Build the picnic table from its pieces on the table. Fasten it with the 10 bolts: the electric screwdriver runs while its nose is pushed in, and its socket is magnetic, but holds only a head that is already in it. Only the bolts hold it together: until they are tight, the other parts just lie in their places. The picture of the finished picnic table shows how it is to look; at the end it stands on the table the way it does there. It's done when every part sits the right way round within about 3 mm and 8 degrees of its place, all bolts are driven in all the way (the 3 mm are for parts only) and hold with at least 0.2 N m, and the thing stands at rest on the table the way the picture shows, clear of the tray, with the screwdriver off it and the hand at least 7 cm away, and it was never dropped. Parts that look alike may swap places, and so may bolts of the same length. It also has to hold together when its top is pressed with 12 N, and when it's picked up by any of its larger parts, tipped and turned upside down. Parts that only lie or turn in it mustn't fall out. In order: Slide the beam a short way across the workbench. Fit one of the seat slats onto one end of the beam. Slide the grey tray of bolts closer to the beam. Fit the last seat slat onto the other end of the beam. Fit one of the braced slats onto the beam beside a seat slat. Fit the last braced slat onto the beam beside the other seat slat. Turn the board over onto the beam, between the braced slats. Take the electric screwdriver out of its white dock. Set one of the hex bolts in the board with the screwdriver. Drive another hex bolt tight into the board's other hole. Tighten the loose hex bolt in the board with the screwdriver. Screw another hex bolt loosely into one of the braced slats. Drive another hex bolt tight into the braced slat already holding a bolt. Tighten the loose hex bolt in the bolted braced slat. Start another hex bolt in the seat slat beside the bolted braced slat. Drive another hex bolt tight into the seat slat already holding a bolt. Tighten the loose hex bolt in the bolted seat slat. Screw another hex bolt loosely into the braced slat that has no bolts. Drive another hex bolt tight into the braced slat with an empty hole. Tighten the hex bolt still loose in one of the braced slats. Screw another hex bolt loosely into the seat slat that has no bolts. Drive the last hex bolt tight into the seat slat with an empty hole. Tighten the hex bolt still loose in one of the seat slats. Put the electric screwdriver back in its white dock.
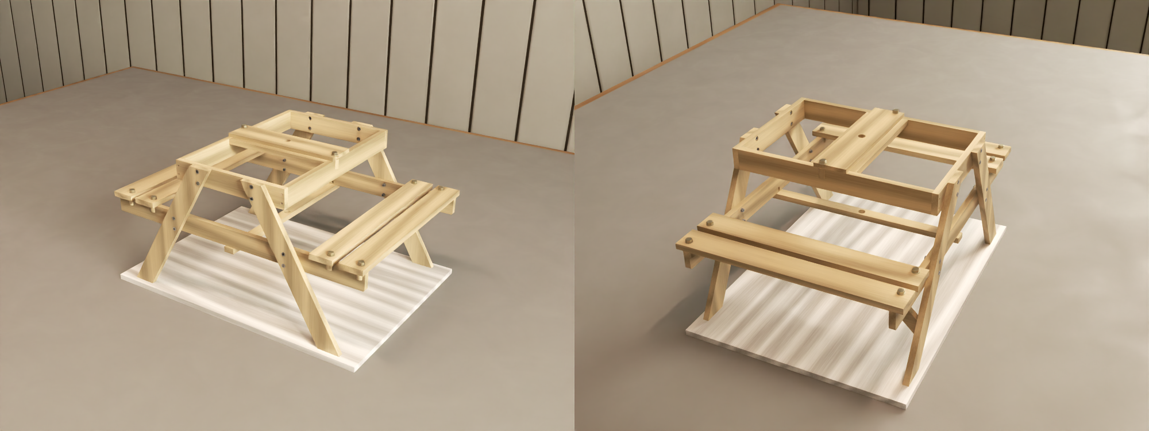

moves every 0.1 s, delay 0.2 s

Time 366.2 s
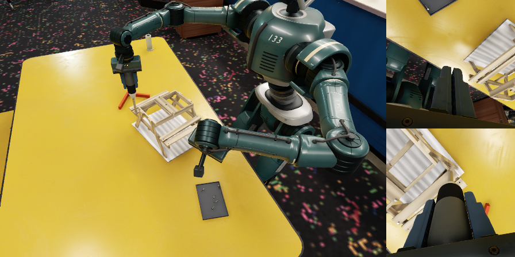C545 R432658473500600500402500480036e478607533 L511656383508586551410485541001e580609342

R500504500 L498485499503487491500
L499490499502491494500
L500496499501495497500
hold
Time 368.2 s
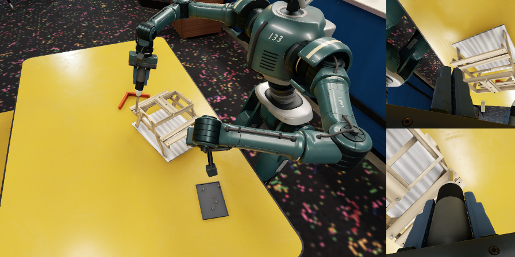C545 R441659481475595479406471483036e486610561 L510646382509581558401500515001e580606342

R502495502
R503490502
R505482504
R505475505
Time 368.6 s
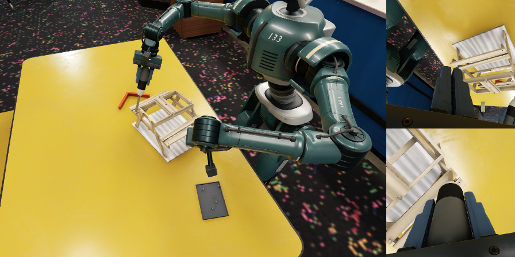C545 R443660482471592475407466485036e489611565 L510646382509581558401500515001e580606342

R510475510502500498500
R520480517505500494500e506488508
R527488523507500491500 Le499500500
R530493525509500490500e507492510
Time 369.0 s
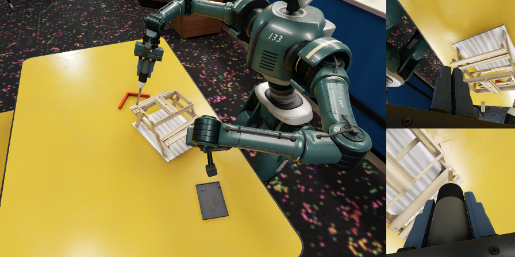C545 R446651485472593476407467484036e490608568 L510646382509581558401500515001e580606342

R530497525509500489500 Le499504500
R528496524509500489500
R527500525509500489500e506496508
R526499522508500490500
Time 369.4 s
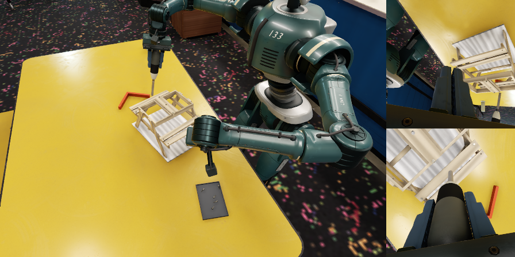C545 R457647495485598487403483481036e493605572 L510646382509581558401500515001e580605342

R520504517506500493500
R510509508503500496500
R503508503
R501504501
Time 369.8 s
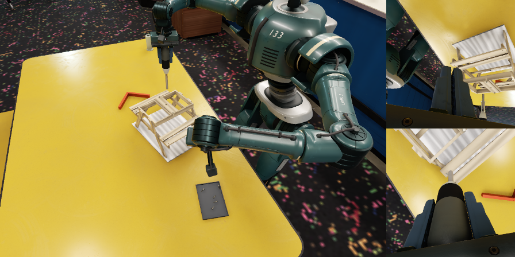C545 R468648504498600498402498480036e496604575 L510646382509581558401500515001e580605342

hold
hold
hold
hold
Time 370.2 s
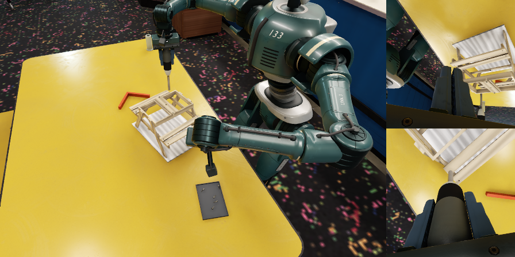C545 R469650505500600499402500480036e496604576 L510646382509581558401500515001e580605342

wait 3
R500502501
R500509504
R500513505
R500511503
R500506500
R500503500501500500500
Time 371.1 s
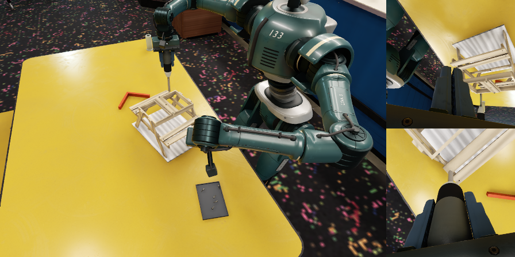C545 R468655507500600499402500480036e498606577 L510646382509581558401500515001e580605342

R501503500501493500500
R500503500500482500500
R500502500500473500500
R499502500500467500500
